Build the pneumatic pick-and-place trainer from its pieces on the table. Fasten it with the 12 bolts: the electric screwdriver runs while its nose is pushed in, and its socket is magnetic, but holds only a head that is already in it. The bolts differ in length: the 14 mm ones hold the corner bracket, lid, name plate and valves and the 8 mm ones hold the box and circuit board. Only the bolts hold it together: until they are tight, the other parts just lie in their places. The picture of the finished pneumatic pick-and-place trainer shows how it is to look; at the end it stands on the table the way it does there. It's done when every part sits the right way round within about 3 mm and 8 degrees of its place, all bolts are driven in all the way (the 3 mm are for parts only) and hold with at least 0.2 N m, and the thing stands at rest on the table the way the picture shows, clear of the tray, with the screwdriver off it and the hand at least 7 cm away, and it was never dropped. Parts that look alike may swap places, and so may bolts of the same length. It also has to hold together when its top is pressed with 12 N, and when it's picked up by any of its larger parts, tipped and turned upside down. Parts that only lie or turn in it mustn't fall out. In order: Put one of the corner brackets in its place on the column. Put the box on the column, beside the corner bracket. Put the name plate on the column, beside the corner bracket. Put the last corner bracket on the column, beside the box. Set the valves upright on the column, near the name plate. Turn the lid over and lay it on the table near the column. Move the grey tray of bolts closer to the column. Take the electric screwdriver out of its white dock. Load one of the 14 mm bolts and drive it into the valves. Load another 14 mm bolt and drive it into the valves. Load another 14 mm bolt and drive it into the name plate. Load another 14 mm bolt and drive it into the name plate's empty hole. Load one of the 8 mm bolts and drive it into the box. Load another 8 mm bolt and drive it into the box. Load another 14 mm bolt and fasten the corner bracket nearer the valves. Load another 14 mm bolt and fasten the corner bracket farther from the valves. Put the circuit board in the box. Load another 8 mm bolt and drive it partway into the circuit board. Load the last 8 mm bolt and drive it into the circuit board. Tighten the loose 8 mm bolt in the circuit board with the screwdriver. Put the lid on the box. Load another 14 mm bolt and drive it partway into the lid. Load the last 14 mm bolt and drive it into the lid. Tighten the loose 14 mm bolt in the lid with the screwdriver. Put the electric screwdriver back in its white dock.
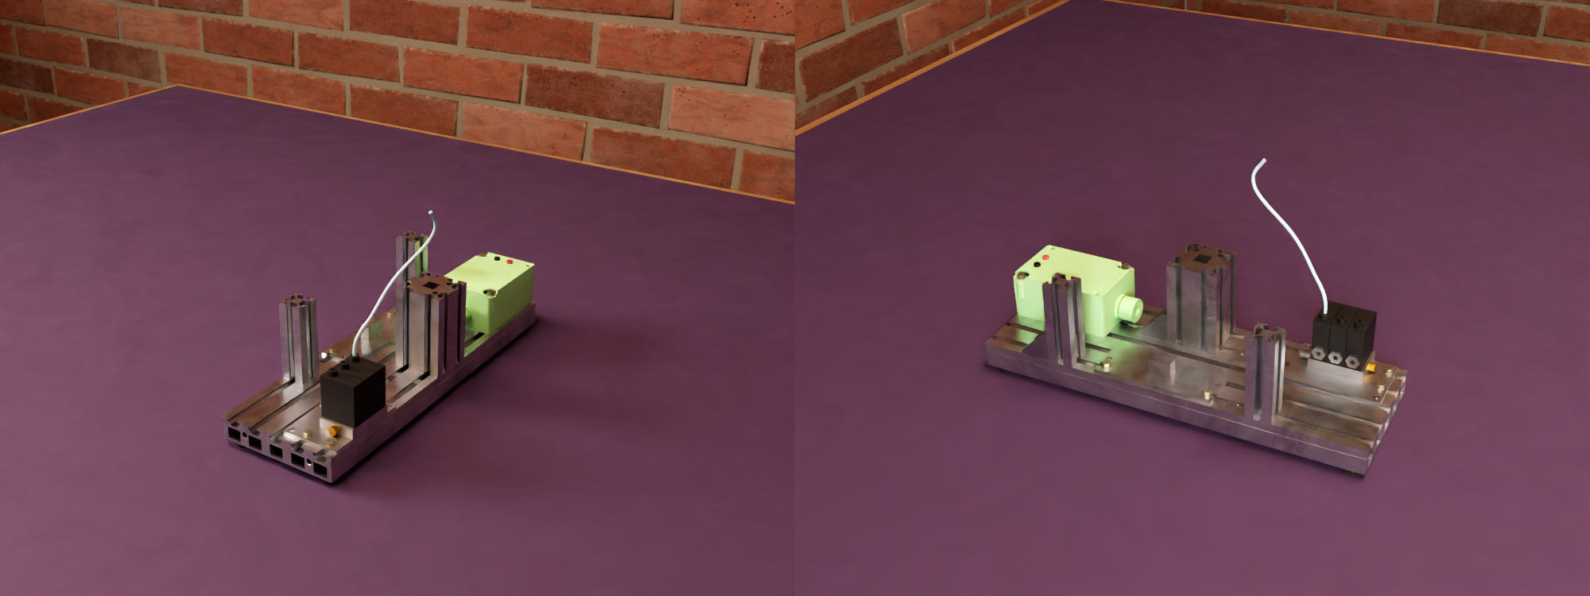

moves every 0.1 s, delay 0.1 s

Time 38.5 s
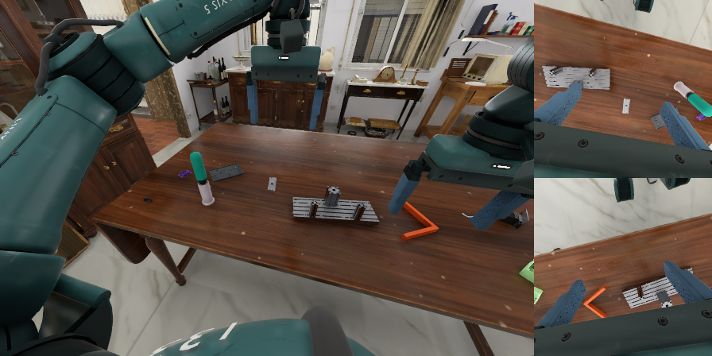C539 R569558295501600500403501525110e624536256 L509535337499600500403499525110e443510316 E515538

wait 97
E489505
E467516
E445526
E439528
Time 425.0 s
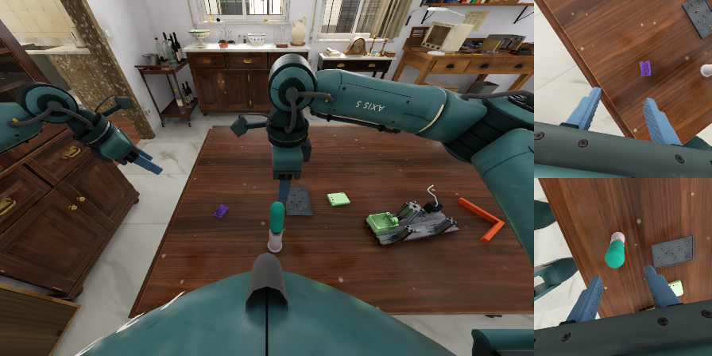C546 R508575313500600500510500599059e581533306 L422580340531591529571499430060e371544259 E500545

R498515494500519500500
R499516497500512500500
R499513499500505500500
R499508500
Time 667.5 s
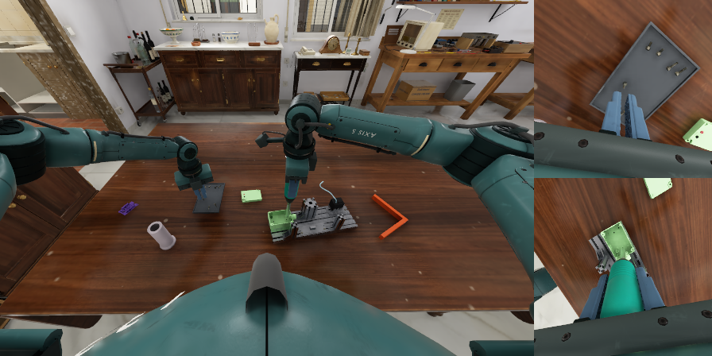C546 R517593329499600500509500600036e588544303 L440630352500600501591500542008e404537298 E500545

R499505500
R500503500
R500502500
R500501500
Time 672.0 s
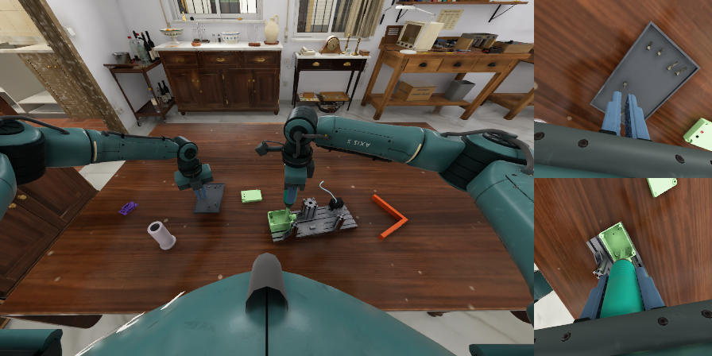C546 R517599329500600500509500600036e588547303 L440630352500600501591500542008e404538299 E500545

R500506499
hold
R500506500
hold
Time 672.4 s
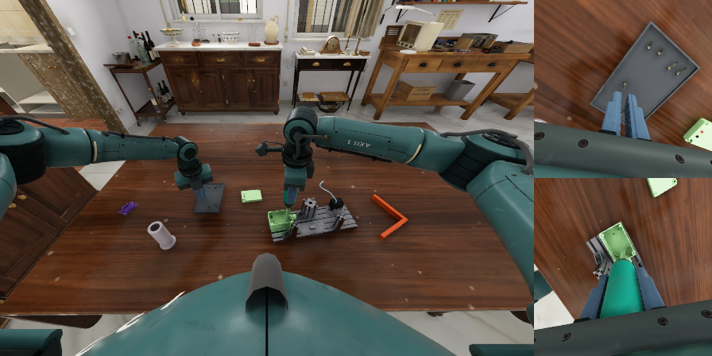C546 R517599329500600500509500600036e588547303 L440630352500600501591500542008e404538299 E500545

R500506500
hold
R500507500
hold
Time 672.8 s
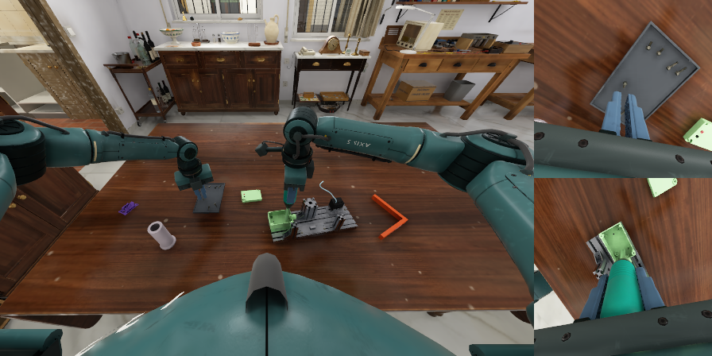C546 R517599329500600500509500600036e588547303 L440630352500600501591500542008e404538299 E500545

R500506500
hold
hold
R500506500
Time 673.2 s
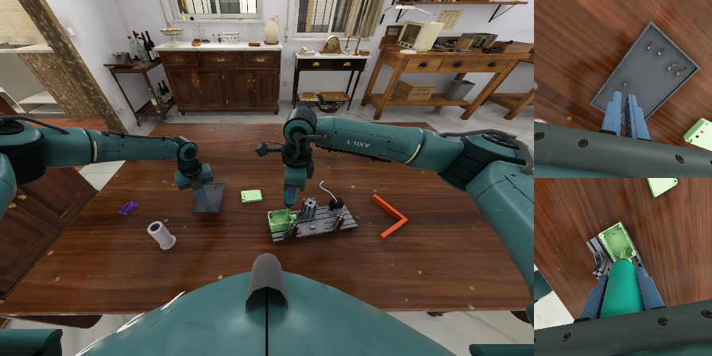C546 R517599329500600500509500600036e588547303 L440630352500600501591500542008e404538299 E500545

hold
R500506500
hold
R500506500
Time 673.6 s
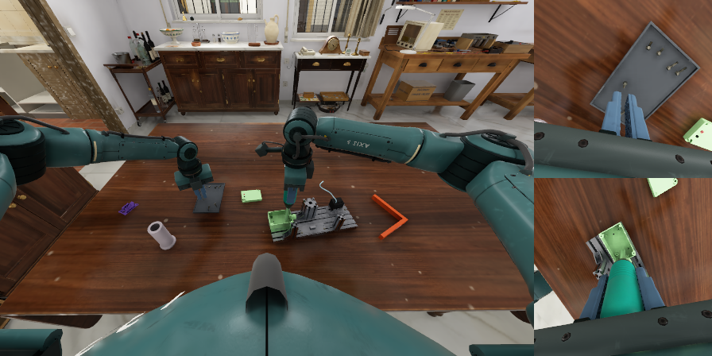C546 R517599329500600500509500600036e588547303 L440630352500600501591500542008e404537299 E500545

R500507500
hold
hold
hold
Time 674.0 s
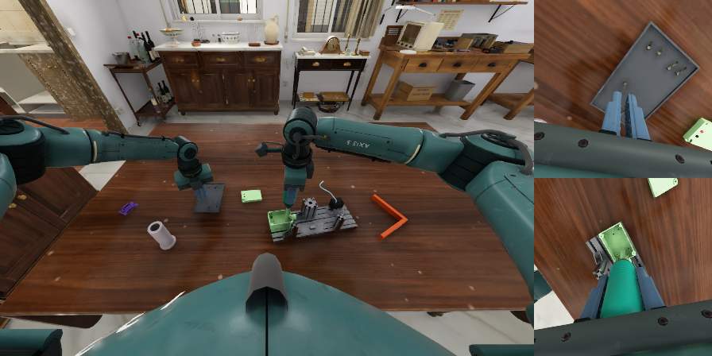C546 R517600329500600500508500600036e588547303 L440630352500600501591500542008e404538299 E500545

hold
Re500515498
hold
hold
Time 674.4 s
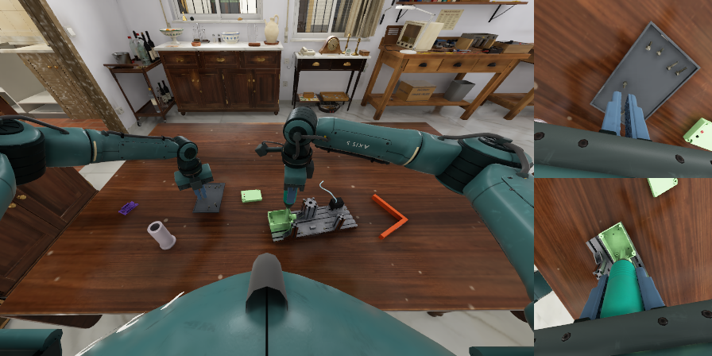C546 R517599329500600500508500600036e588549303 L440630352500600501591500542008e404537299 E500545

hold
hold
hold
hold
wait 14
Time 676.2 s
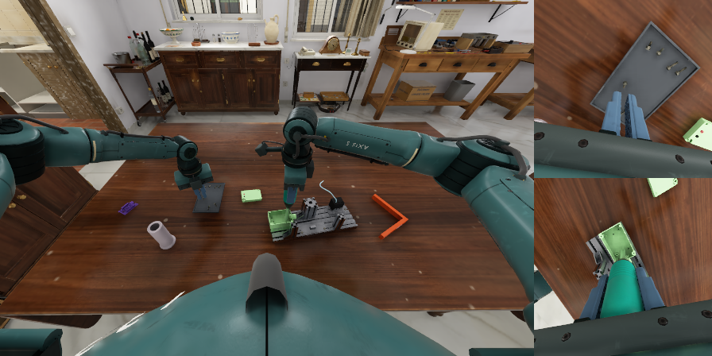C546 R517599329500600500509500600036e588549303 L440629352500600501591500542008e404537299 E500545

hold
hold
hold
hold
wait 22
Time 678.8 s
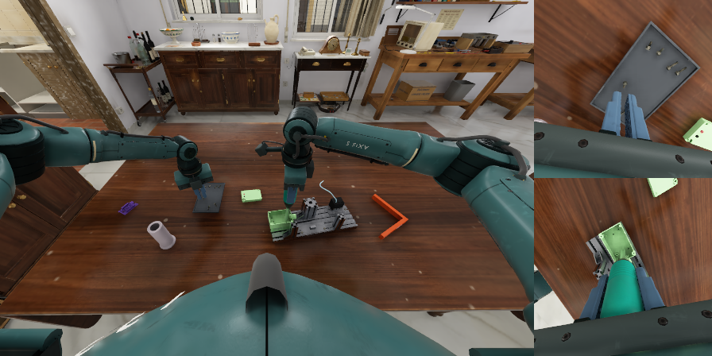C546 R517599329500600500509500600036e588549303 L440629352500600501591500542008e404537299 E500545

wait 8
R500506500
R500505500
R500504500 L500502500
R500501500 L500504500
R500497500 L500507500
R500493499 L500510500
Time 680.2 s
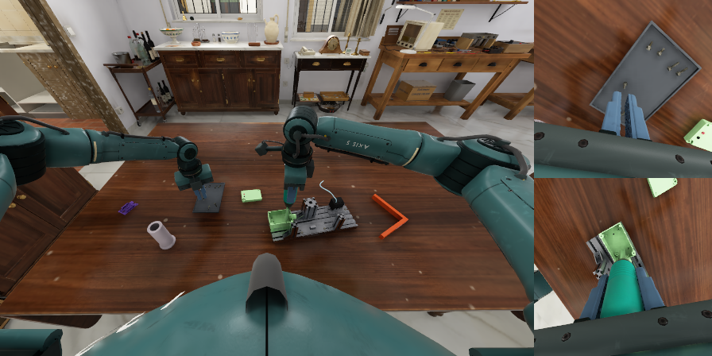C546 R517598329500600500509500600036e588549303 L440630352500600501591500542008e404538298 E500545

R500489499 L499513500
R500481500 L499512500
R500478500 L500509500
R500480501 L501506500
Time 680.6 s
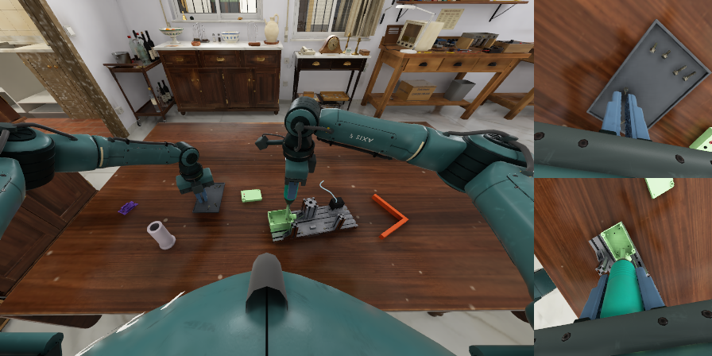C546 R517592329499600500509500600036e588546303 L439636352500600500591500542008e405541299 E500545

R500484500 L500504500
R500488500 L500503500
R500493500 L500502500500500500492
hold
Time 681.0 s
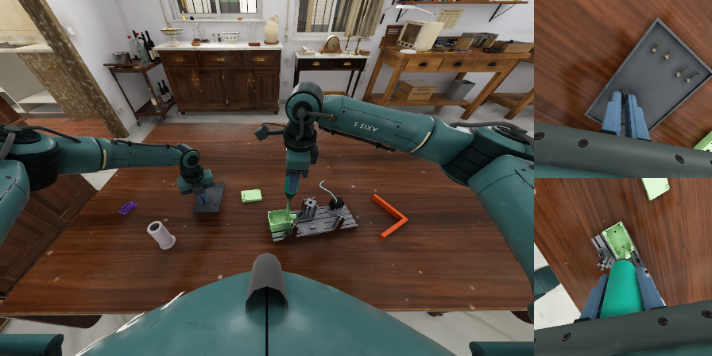C546 R517587329499600500509500600036e587544303 L439637352500600501591500542008e405542299 E500545

R500499500
hold
R500498501500501500500 L499501499
R500495503500502500500 L499498499
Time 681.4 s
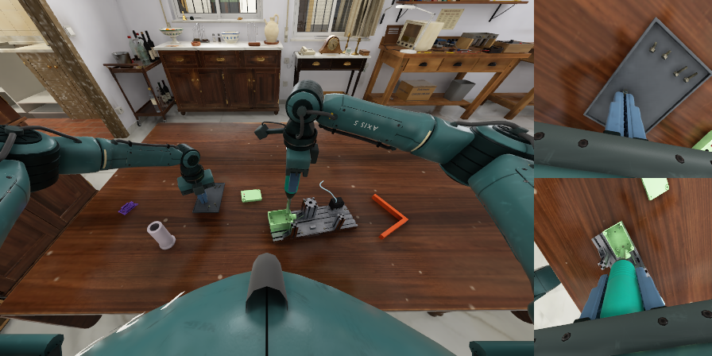C546 R517587329499600500509500600036e587544303 L440636352500600501591499542002e405542299 E500545

R500492508500506500500 L500493500
R499488516500512500500 L502486501501501500500
R499486526500519500500 L506482502503504498500e496486498
R499484536500525500500 L514482504507508496500
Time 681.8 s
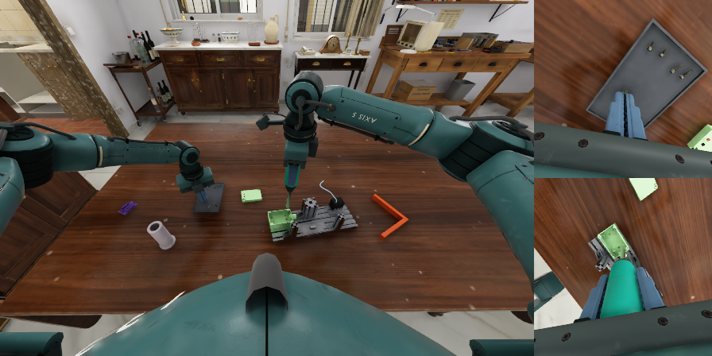C546 R517584335499600499525501597036e585542304 L441633352501600502592498540002e404539298 E500545

R499485543501530500500 L524486506512513494500
R499486545501531500500 L535493508518519492500
R499487543501530500500 L542495510522524490500
R499490538500527500500 L547496509523526489500e496504498
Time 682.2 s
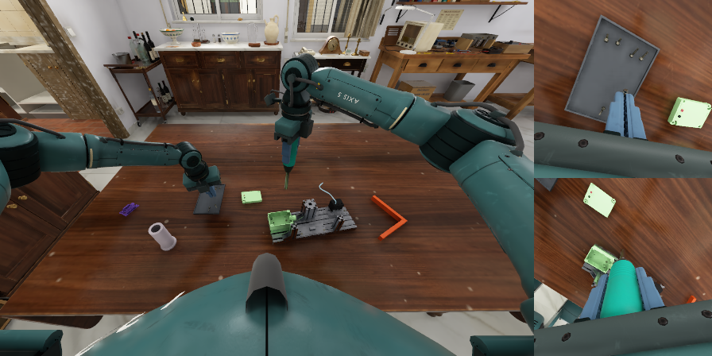C546 R517579353499600499564501577036e575538307 L454630356515596524598482512002e401539297 E500545

R499497530500521500500 L548495509523526488500
R499503521501515500500 L550494509524527488500
R500506511501508500500 L549493508525527488500
R500507504 L550494507525527488500
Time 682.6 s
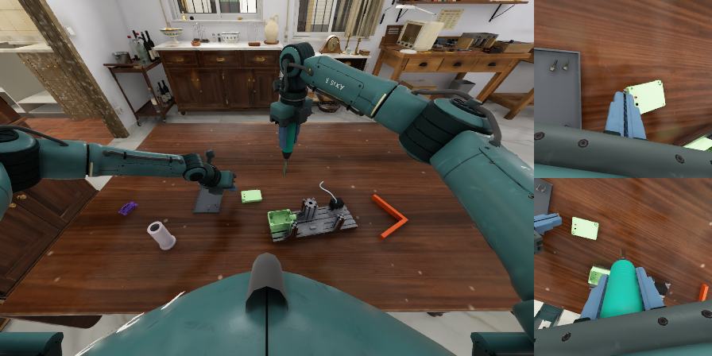C546 R517579362499600500580501560036e568536309 L474626359543580543589470467002e402542297 E500545

R500505501500501500500 L550494507525527488500
L549494506524527488500
L549494506524527488500
L548493506525527488500
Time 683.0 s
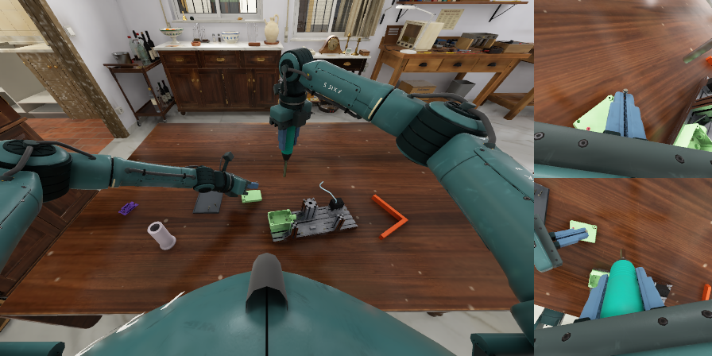C546 R517580363499600500580501560036e568537309 L495624362572554543563476426002e409549300 E500545

L545494504523525489500
L540494503521522490500
L533495501517518492500e533515507
L522496500511513494500
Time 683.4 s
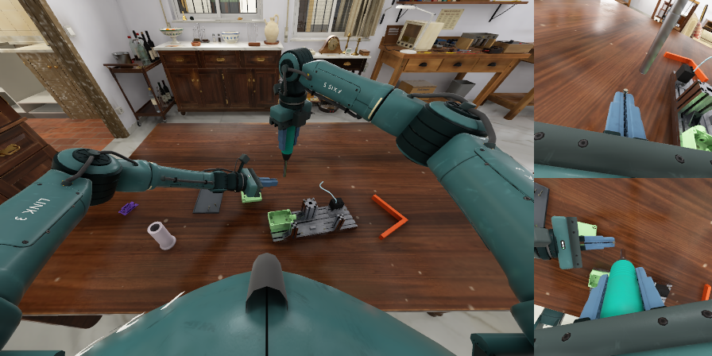C546 R517580363499600500580501560036e568537309 L512621364591531529532495405002e423557304 E500545

R500499500 L512497500506507497500
L505499500503503499500
hold
L500500500
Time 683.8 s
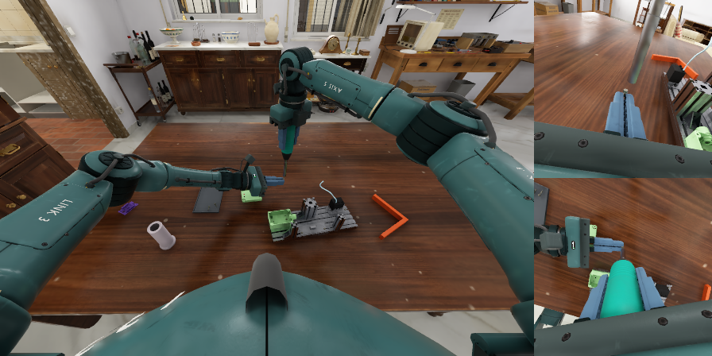C546 R517580363499600500580501560036e568537309 L515620364593527524525500403002e427558305 E500545

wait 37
R500499500
R500500500
R499502501
R498504502
R498505502
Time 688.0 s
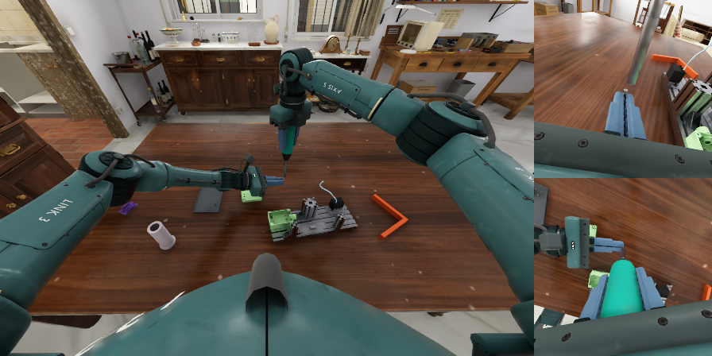C546 R516581363499600500580501560036e568537309 L515620364593527524525500403002e427558305 E500545

R499504501
R500502501 L500499500
R500501500
hold
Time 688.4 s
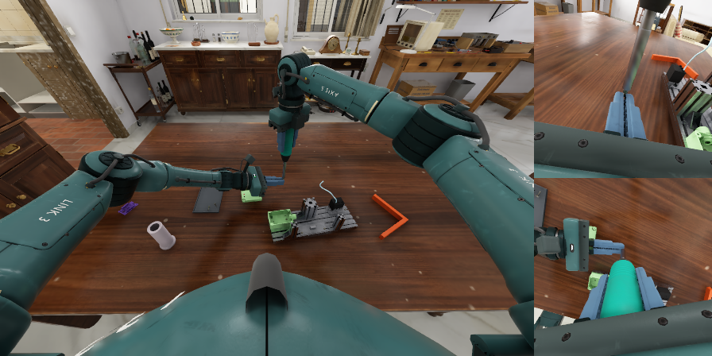C546 R516583364499600500580501560036e567538309 L515620364593527524525500403002e427558305 E500545

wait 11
R500499500
hold
hold
R500500500
hold
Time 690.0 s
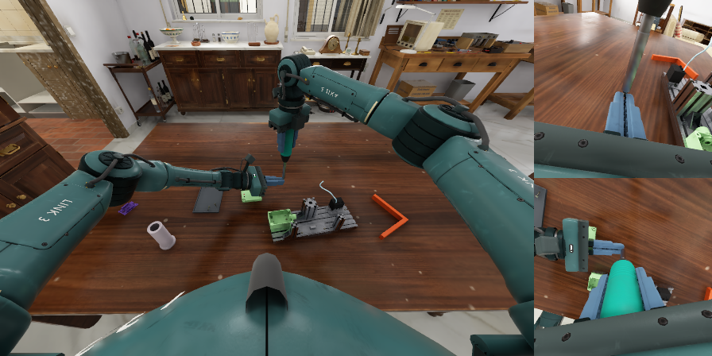C546 R516583364499600500580501560036e567538309 L515620364593527524525500403002e427558305 E500545

R500500500
R500500499500498500500
R500500499500495500500
R500500500500492500500
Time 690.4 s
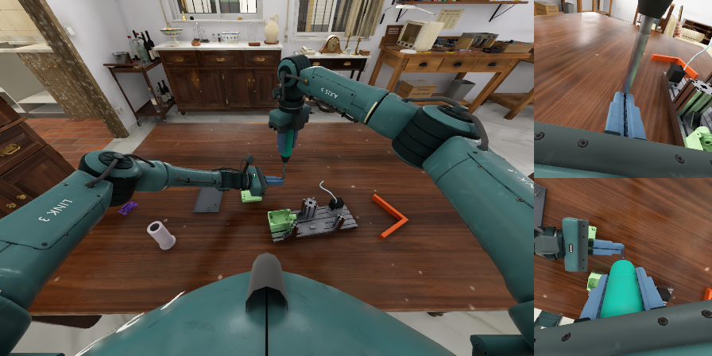C546 R516584364499600500578501562036e567538309 L515620364593527524525500403002e427558305 E500545

R500500500500490500500
R500500500500489500500
R500500499500488500500
R500500500500488500500
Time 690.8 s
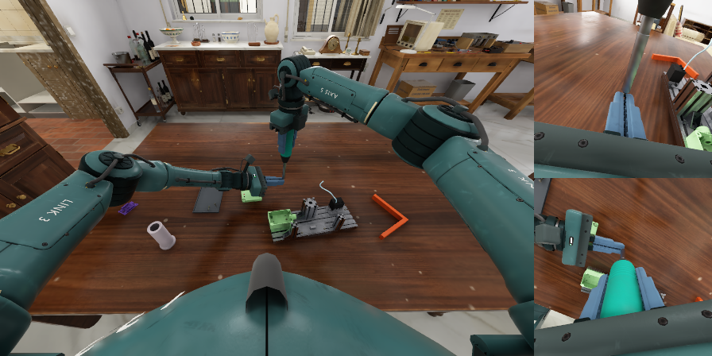C546 R516584364499600499569501572036e567538309 L515621364593527524525500403002e427558305 E500545

R500500500500488500500
R500500500500489500500
R500500499500489500500
R500499499500489500500
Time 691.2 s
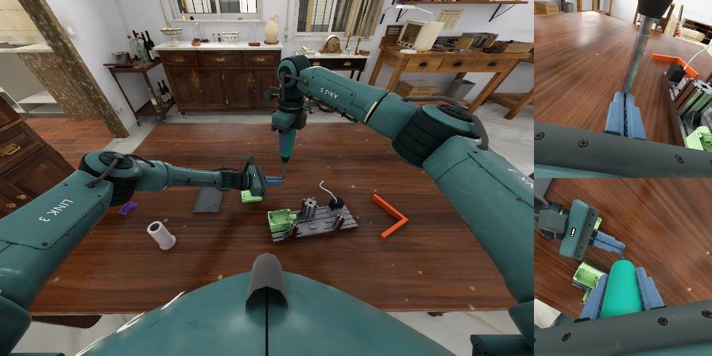C546 R516584364499600499554501584036e567538309 L515621364593527524525500403002e427558305 E500545

R500500500500489500500
R500500500500488500500
R500500500500488500500 L500499500500500499500
R500500499500489500500
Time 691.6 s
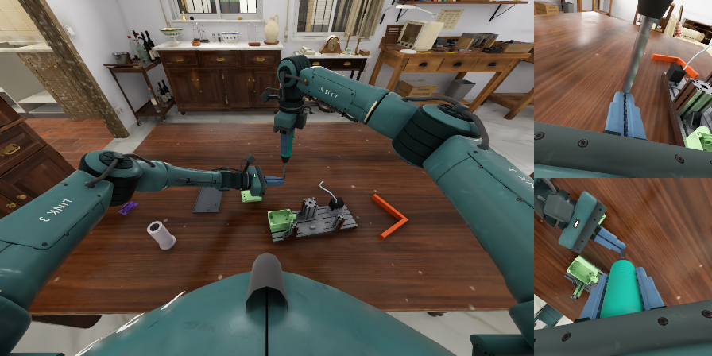C546 R516584364500600499539501592036e567538309 L515620364593527524525499403002e427558305 E500545

R500500499500489500500
R500500499500489500500
R500499500500488501500
R500499500500489501500
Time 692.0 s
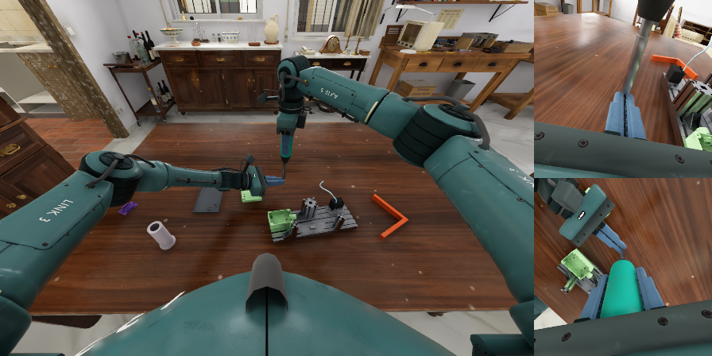C546 R516584364499600500523501597036e567538309 L515620364593527524525499403002e427558305 E500545

R499499500500489500500
R499499500500489500500
R499499500500488500500
R500499500500488500500
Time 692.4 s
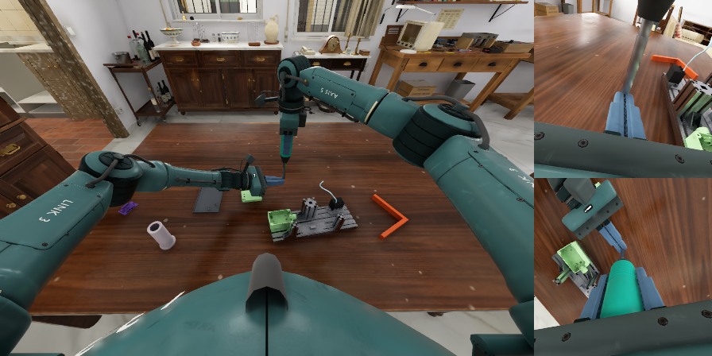C546 R516584364500600499507501600036e567538309 L515620364593527524526499403001e427558305 E500545

R500499499500489500500
R500499499500489500500
R500498499500489500500
R500498500499489500500
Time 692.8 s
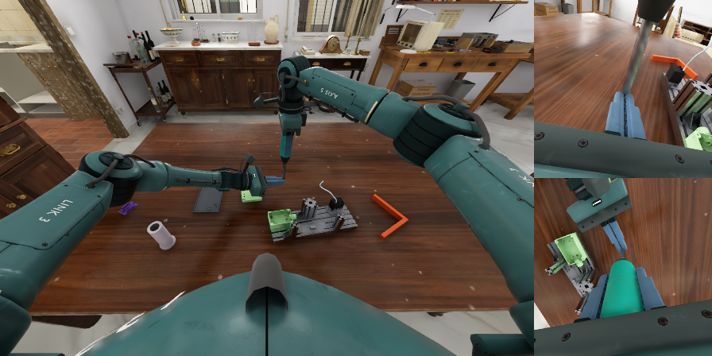C546 R516584364500600500490500600036e567538309 L515620364593526524525499403002e427558305 E500545

R500498500499489500500
R500499500499491500500
hold
R500499499500498501500
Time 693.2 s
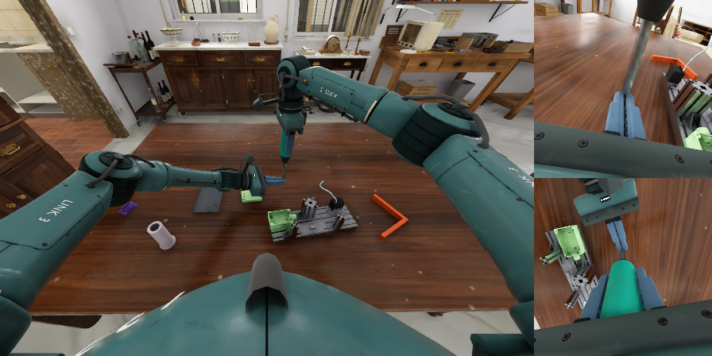C546 R516584364500600499479501598036e566537309 L515620364593526524525499403002e427558305 E500545

hold
R500500499499500500500
hold
hold
